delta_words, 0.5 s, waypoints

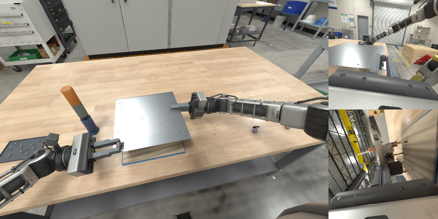R 37 385 380, -100 1 -9, 1 100 0, 1. L -146 367 200, 97 -9 21, 22 12 -97, 18. Base. Head -12 46. Camera 502, 0 72 69, 100 0 0

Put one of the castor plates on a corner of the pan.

R up 1 tipnear 1 close 1 L right 1 down 1 away 2 tipaway 0 close 9 B500500500
